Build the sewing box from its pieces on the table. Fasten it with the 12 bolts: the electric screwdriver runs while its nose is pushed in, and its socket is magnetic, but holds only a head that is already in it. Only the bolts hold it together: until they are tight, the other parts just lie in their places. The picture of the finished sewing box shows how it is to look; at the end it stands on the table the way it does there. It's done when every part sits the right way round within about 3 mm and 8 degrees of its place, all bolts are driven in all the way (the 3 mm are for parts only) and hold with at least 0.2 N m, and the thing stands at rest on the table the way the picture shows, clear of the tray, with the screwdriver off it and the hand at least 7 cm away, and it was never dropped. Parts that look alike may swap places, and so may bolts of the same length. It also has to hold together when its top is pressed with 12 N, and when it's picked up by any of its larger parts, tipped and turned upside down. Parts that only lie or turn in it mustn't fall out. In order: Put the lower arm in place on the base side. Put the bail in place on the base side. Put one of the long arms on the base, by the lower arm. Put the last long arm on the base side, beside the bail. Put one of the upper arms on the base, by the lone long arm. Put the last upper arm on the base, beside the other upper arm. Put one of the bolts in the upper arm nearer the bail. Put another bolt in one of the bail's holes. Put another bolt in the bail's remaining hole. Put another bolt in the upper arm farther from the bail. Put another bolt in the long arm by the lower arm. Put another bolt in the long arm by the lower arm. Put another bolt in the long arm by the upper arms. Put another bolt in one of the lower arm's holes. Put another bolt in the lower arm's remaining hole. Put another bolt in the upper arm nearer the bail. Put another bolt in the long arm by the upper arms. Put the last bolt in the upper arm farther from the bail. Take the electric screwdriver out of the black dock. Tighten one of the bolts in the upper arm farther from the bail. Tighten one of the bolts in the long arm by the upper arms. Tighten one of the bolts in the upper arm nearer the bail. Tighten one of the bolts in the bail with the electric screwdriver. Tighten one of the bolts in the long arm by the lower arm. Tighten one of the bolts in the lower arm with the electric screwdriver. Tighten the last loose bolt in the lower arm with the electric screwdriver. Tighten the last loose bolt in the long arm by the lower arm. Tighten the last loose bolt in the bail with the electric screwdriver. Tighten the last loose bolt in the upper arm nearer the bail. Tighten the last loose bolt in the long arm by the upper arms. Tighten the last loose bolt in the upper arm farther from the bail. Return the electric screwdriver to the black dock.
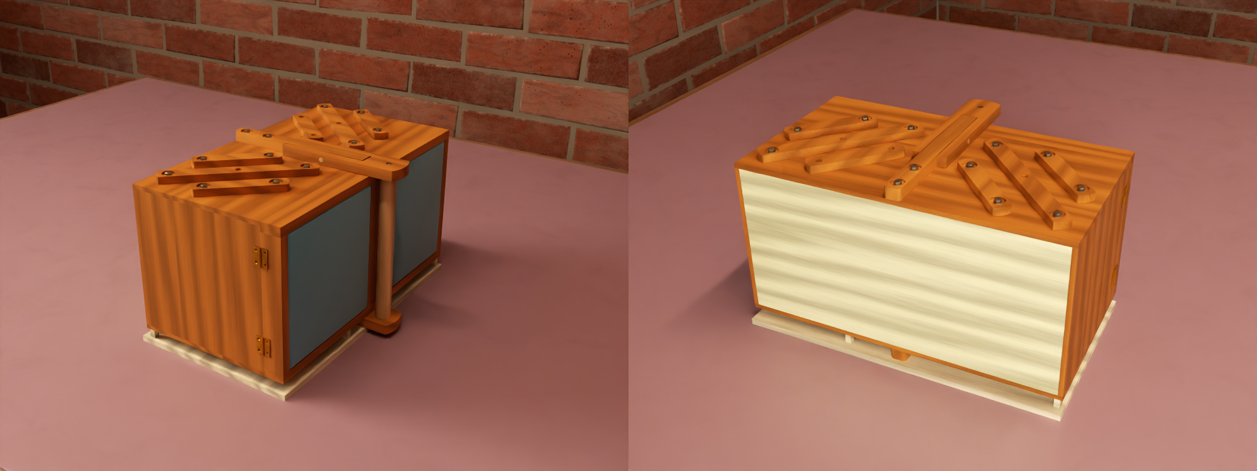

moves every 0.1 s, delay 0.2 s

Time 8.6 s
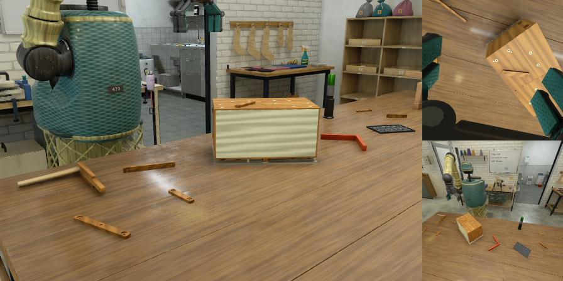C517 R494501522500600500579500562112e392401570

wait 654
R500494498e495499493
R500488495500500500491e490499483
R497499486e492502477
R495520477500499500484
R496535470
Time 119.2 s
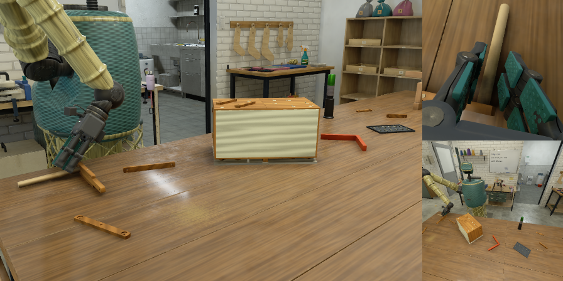C517 R402586487454573449445522581020e371443486

hold
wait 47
R500494500e493498501
R500482500
R501471501
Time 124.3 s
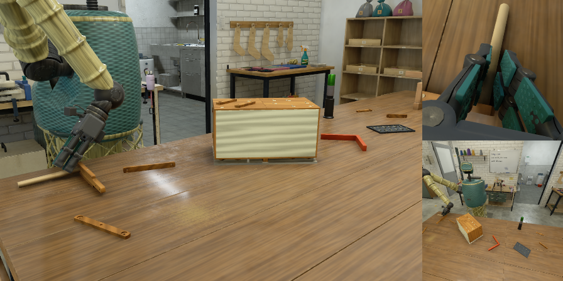C517 R402586487454573449445522581015e371443486

R503466502500500499500e477478515
R505467504501500499500
R506469505502501498500e476483513
R509470506502502497500
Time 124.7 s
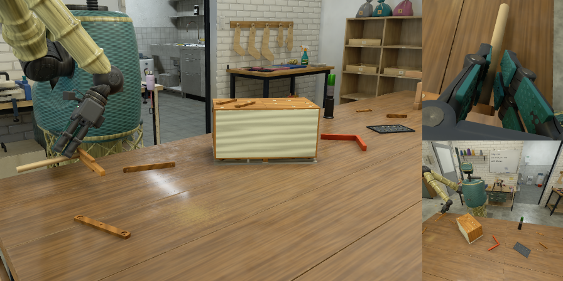C517 R403573487455574449445522581015e363436491

R513470507503502497500
R518471510504502496500e481490510
R525472513505502493500
R529472517507503491500
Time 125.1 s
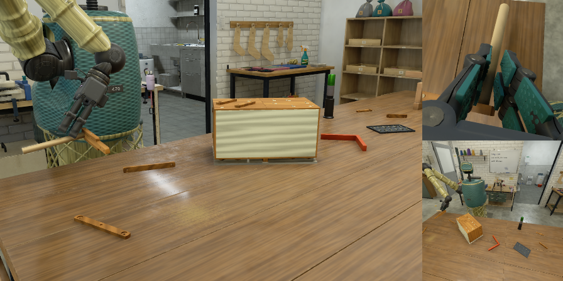C517 R407560490457577453448521583015e353429497

R533471521508504490500e488495505
R536472524508504490500
R537475523508504489500e495499502
R537477522508504489500
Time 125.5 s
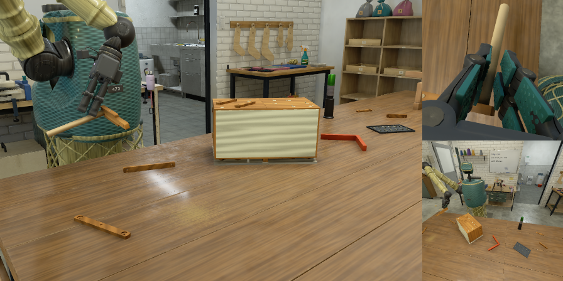C517 R420548498466587463455519587015e346426500

R537478520507504488500e498502499
R538479521507505488500
R538481523507505488500
R540482523507505487500e506501499
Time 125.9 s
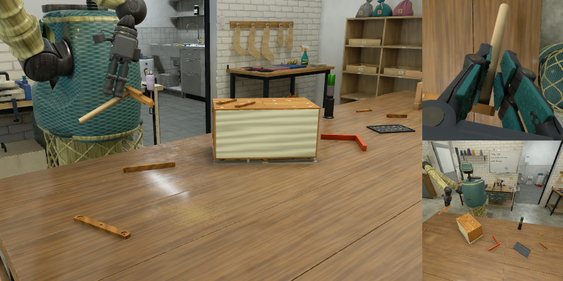C517 R436538508479594474463517591015e346425501

R540483524507505487500
R539484523506505487500e508501499
R539485522506505488500
R535487520505504489500
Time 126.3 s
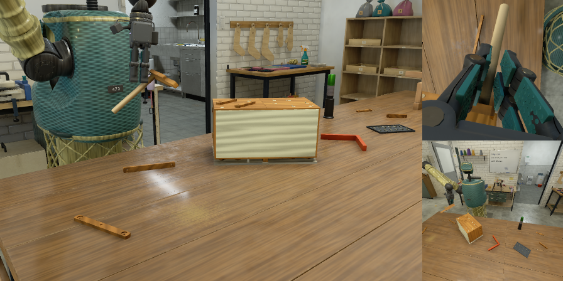C517 R453530518494599485473513595015e348424502

R527490515504504491500
R519492512503503493500e505500500
R516493511502502494500
R520493513502503493500
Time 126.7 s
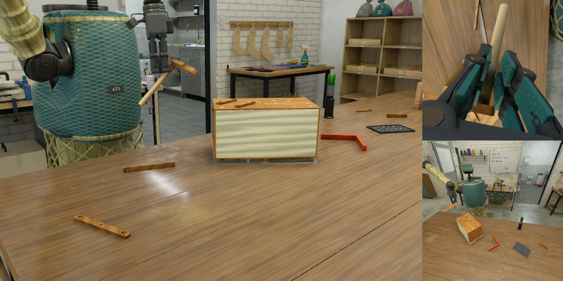C517 R466525525507599491480510597015e353423503

R528492518503504491500e511497505
R534490523503505489500
R539489526503506487500e517494510
R542488527503506486500
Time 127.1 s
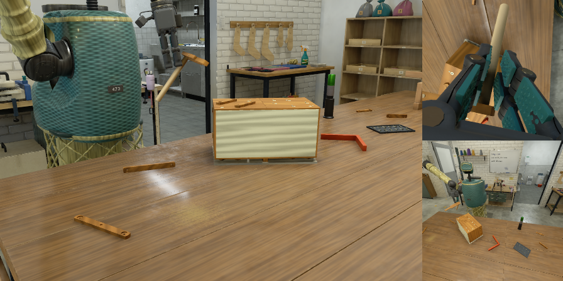C517 R476521532518598494486509599015e356422504

R544488528503506486500
R545489528503506486500
R545490528502507486500e526486528
R543492525502507486500
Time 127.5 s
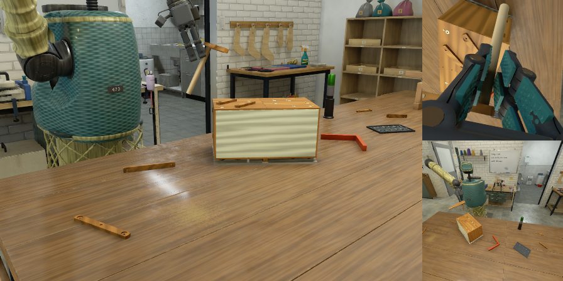C517 R494516543536593495497506600015e366418511

R536497521502505488500
R528499517501504490500
R519499511500503493500
R517500509500503494500
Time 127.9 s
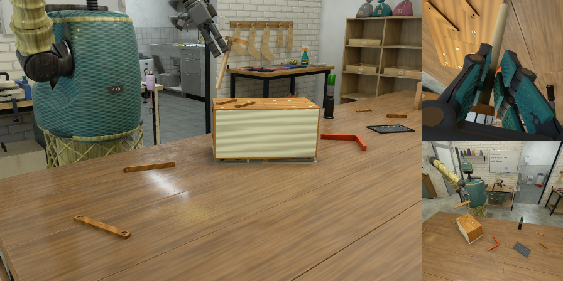C517 R511514553551586494506503600015e377412524

R521502510500503493500e518490531
R528506514500504492500
R534512517499506490500e534490557
R534518517499506490500e537495559
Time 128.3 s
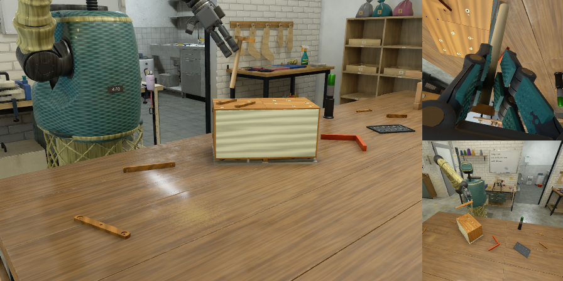C517 R520515558559580492511502599015e384408536

R527523511499504492500e535499555
R517527504500503495500e531503536
R510530501500502496500e526512499
R507532498e523523459
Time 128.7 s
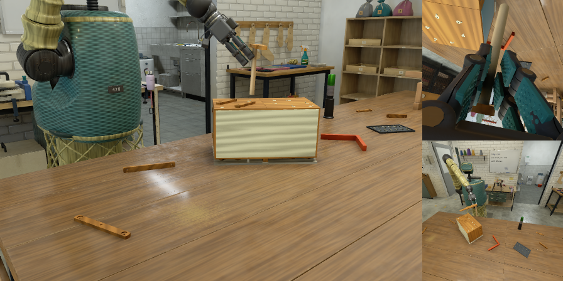C517 R533523563567573487519501598015e399406557

R505534496e522528446
R503534494500500499500
R501535495
R500534495
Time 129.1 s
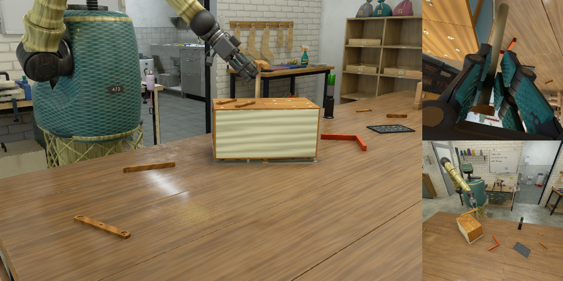C517 R536537562569571486520500598015e409414547

R499535494e518526473
R499531496
R500524499
R500516499
